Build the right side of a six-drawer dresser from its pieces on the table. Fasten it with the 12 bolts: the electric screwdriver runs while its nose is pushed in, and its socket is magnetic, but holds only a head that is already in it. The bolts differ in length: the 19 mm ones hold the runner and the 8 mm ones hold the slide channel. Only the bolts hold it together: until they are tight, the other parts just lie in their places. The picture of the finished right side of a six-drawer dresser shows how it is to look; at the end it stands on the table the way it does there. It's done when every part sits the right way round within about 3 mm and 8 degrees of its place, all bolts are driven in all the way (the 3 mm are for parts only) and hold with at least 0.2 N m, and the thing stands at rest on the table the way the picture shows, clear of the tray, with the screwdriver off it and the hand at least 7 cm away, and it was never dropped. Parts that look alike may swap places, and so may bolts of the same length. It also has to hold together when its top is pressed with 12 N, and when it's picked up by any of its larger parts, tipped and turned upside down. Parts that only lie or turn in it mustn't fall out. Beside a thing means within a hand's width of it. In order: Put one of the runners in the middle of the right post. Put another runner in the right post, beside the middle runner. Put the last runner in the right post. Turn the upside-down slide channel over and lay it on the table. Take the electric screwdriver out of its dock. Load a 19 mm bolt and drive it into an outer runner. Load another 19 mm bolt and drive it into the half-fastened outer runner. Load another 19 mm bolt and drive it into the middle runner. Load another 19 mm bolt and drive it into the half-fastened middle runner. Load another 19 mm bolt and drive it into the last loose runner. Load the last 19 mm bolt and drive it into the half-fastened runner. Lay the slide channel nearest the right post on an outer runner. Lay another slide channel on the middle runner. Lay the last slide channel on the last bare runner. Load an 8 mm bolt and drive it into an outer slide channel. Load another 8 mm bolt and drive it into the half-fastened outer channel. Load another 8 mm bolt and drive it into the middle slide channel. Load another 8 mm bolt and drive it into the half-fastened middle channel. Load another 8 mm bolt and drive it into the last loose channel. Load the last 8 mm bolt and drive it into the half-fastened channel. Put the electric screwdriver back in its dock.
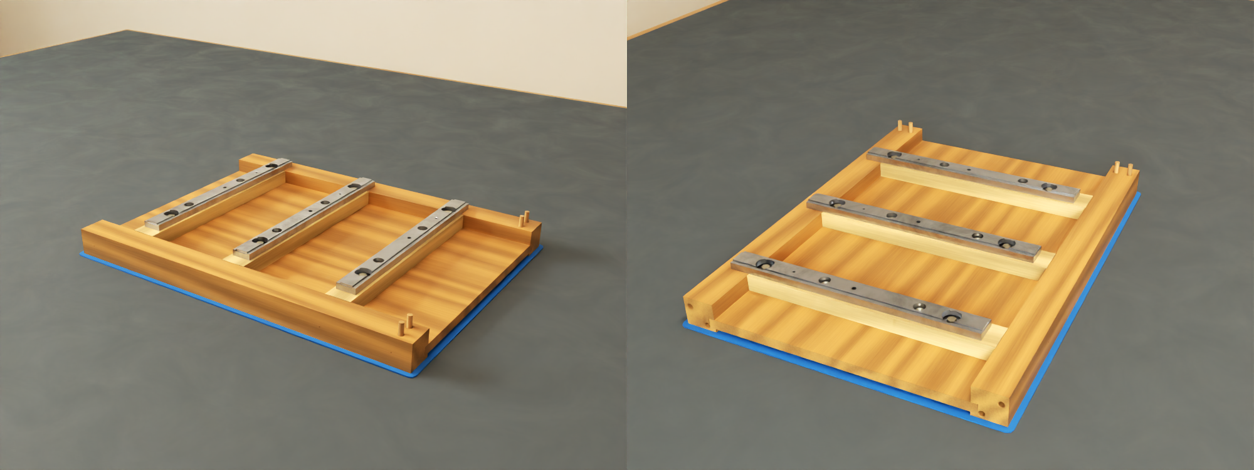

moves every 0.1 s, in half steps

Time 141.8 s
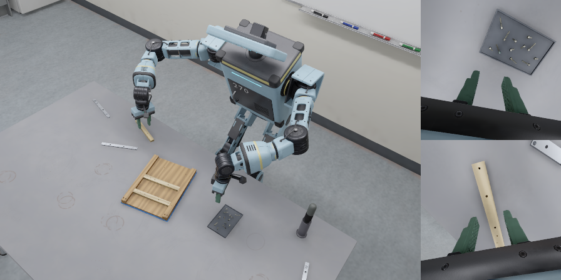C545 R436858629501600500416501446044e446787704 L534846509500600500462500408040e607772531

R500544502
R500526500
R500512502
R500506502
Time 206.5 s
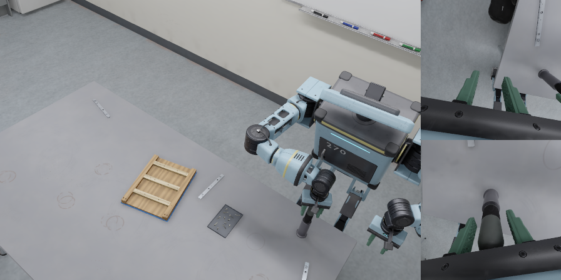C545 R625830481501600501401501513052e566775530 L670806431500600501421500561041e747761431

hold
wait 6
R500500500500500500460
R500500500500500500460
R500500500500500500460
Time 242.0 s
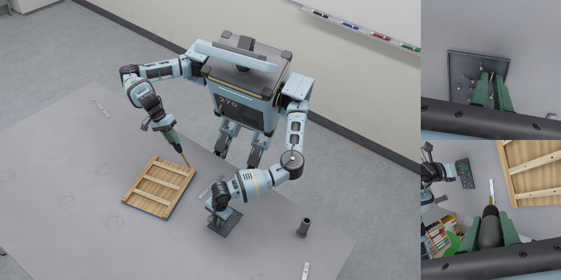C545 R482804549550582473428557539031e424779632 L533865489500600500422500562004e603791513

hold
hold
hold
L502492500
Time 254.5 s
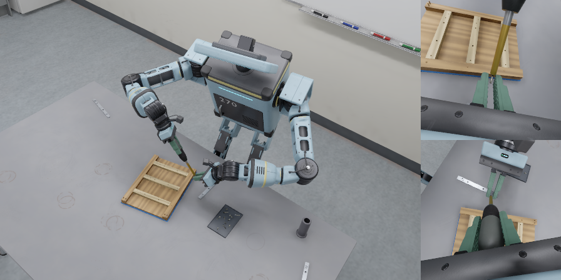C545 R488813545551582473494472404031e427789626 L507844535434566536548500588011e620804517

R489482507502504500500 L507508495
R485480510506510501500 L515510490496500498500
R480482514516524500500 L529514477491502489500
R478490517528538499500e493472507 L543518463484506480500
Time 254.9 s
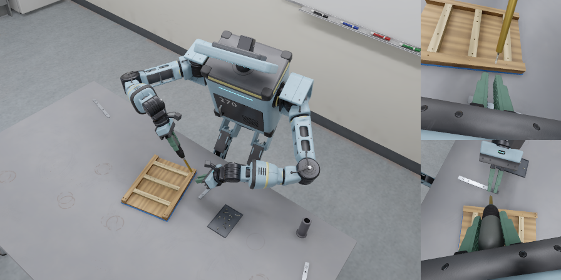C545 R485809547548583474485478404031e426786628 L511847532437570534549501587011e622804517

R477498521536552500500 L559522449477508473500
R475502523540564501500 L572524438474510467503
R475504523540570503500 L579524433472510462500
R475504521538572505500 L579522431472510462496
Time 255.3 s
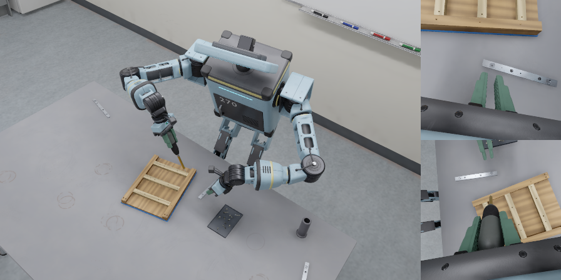C545 R480810552536591480443505418031e425780629 L526852519458588523555505583014e625796514

R475506521536572504500 L579520431474512463500
R475506521534572506500 L579518431475512461500e497464490
R477508521529574508500 L575516433476512463500
R477510521527576509500e500480498 L566514440480512465500
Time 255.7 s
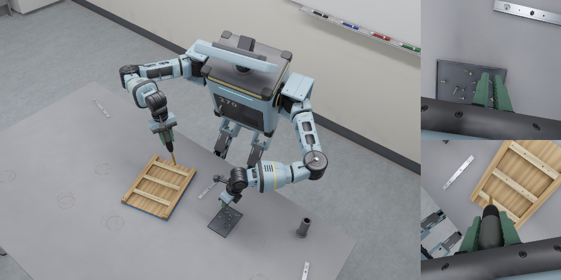C545 R474812557522597488408517464031e425777628 L543856504486599508564503577009e626789512

R477510521525576513500 L548510457485508474500
R477510521520576515500 L529506473490504485500
R479514522518574514500 L516506488495502491500
R480510518514566514500
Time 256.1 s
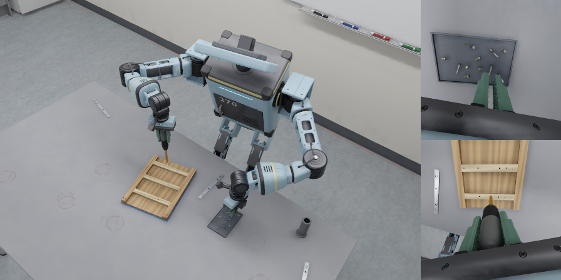C545 R469815561507600496403508523031e425774628 L550858497500600500567500574009e625787512

R486508514509550511500
R491504509505532507500
R495502505504514502500
R500500500500504500500
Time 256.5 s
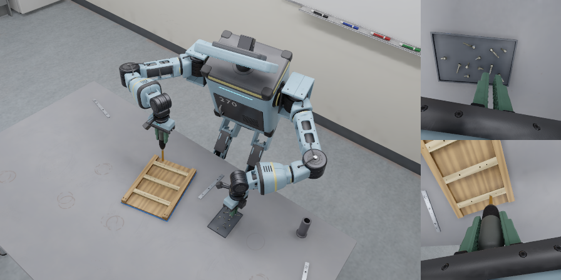C545 R467816564501600501412500548031e425774627 L550858497500600500567500574009e624787512

hold
R500498500500500500500
hold
hold
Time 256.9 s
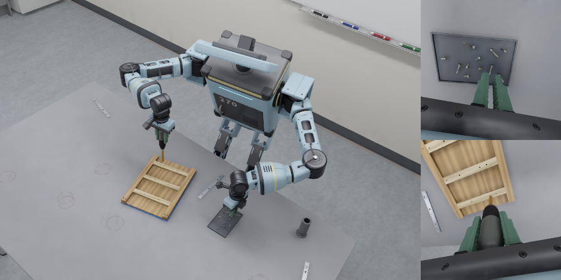C545 R467816564501600500412500548031e425774627 L550858497500600500567500574009e624787512

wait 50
R502500500
R506510503
R510522503
R506520501
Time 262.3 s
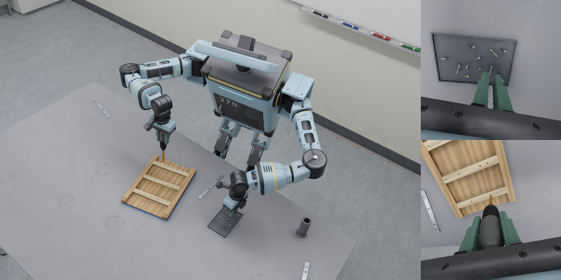C545 R468819564501600500412500548031e425775627 L550858497500600500567500574009e624787512

R502510500
R500504500
R500502500
hold
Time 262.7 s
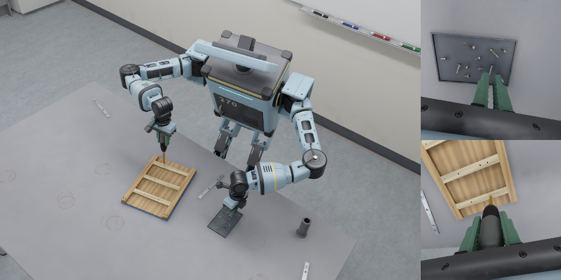C545 R468821564501600500412500548031e425776627 L550858497500600500567500574009e624787512

R500500500
R500502500
hold
R500500500
R500500500
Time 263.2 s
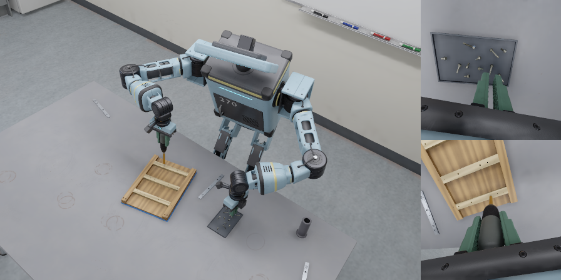C545 R468821564501600500412500548031e425776627 L550858497500600500567500574009e624787512

R500502500
R500502500
R500502500
R500502500
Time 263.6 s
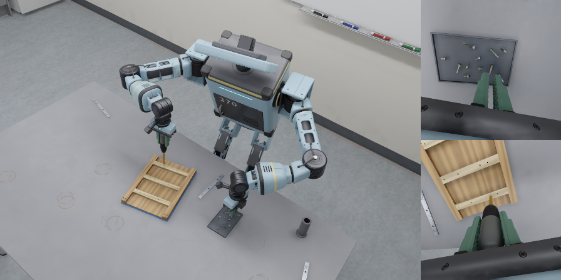C545 R468822564501600500412500548031e425777627 L550858497500600500567500574009e624787512

hold
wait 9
R500500500
L500504500
R500502500 L500510500
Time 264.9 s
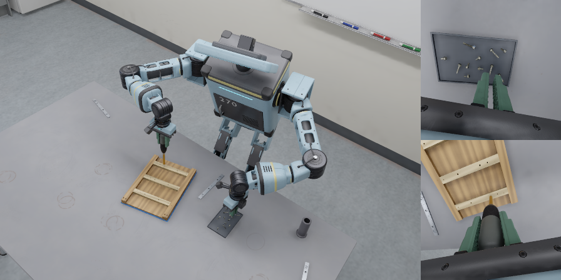C545 R468823564501600500412500548031e425777627 L550858497500600500567500574009e624787512

R500502500 L500512500
R500502500 L500512500
R500502500 L500510500
L500510500
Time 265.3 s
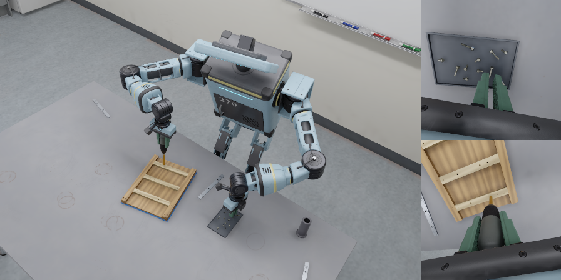C545 R468823564501600500412500548031e425777627 L550860497500600500567500574009e624788512

R500502500 L500510500
L502512500
R500502500 L502512500
L500510500
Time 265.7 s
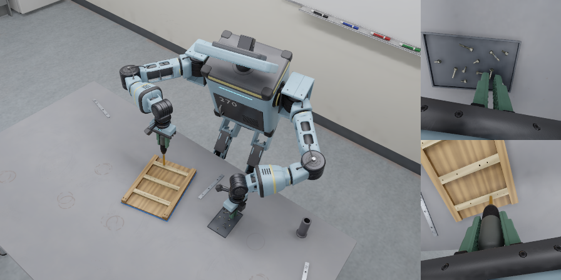C545 R468824564501600500412500548031e425778627 L550863497500600500567500574009e624789512

R500500500 L500506500
R500500500 L500504500
hold
R502502500 L500502500
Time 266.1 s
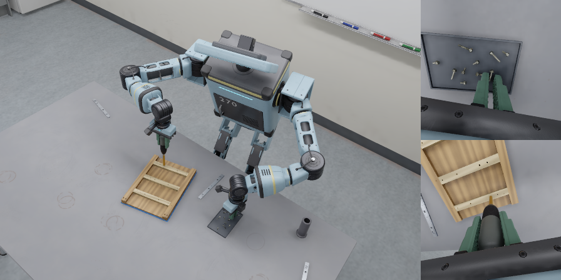C545 R468824564501600500412500548031e425778627 L550864497500600500567500574009e624790513

hold
R500504500 L500502500
R500510500 L500502500
R500514500e500500502 L500502500
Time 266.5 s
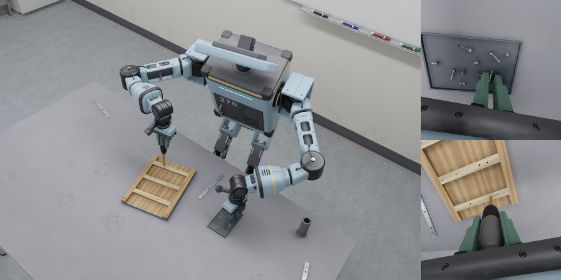C545 R468825564500600500412500548031e425778627 L550864497500600500567500574009e623790513

R500512500 L500504500
R500510502 L500506500
L498506500
L498502498
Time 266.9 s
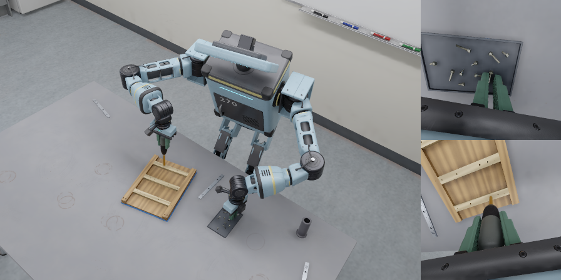C545 R468825564501600500412501548031e425778627 L551865497500600500567500574009e623790513

hold
hold
R500510500
hold
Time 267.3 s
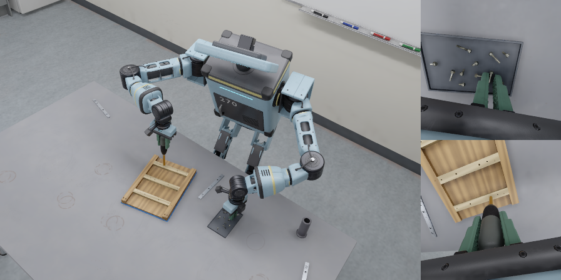C545 R468826564501600500412500548031e425778627 L550865497500600500567500574009e623791513

hold
hold
hold
hold
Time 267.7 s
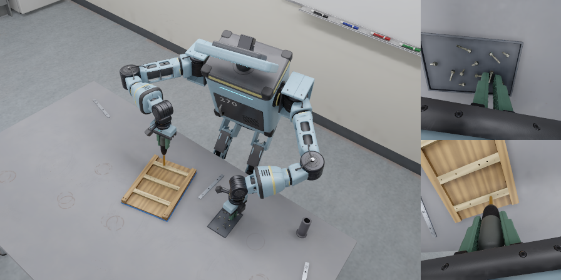C545 R468826564500600500412500548031e425778627 L550865497500600500567500574009e623791513

hold
R500510500
hold
hold
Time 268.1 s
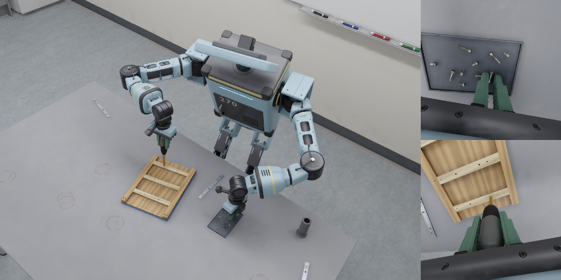C545 R468826564500600500412500548031e425778627 L550865497500600500567500574009e623791513

hold
hold
hold
hold
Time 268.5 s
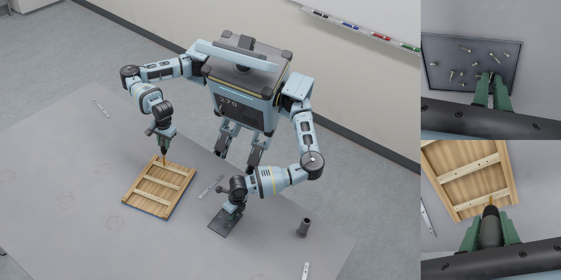C545 R468826564500600500412500548031e425778627 L550865497500600500567500574009e623791513

R500510500
hold
hold
hold
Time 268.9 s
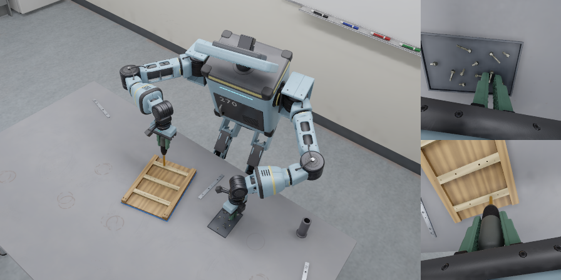C545 R468826564500600500412500548031e425778627 L550865497500600500567500574009e623791513

R500510500
hold
hold
hold
